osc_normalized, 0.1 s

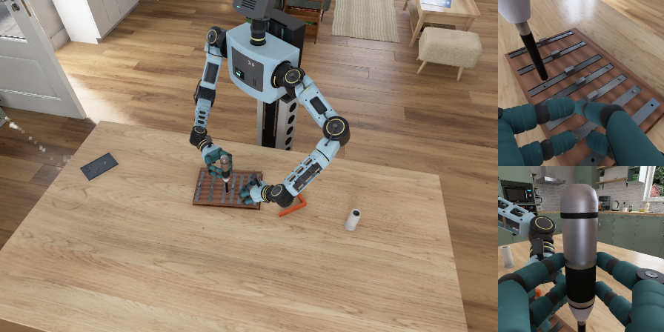R 481 263 204, 18 98 -1, 98 -18 0, 26, tips 18 -21 130, 19 21 131, -19 21 131, -19 -21 131. L 425 316 79, 7 -82 -57, -100 -8 0, 0, tips 1 -1 132, 19 -13 105, -19 -13 106, -19 13 106. Base. Camera 944 888 1166, -44 -46 -77, -72 69 -1

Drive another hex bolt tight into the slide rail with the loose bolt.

[0.001, -0.002, 0.000, 0.000, 0.000, 0.000, 0.81, 0.000, 0.000, 0.000, 0.000, 0.000, 0.000, 0.000, 0.000, 0.000, 0.000, 0.000, 0.000, 0.000, 0.000, 0.000, 0.000, 0.000, 0.000, 1.00, 0.000, 0.000, 0.000, 0.000, 0.000, 0.000, 0.000, 0.000, 0.000, 0.000, 0.000, 0.000, -0.026, 0.029, 0.000]
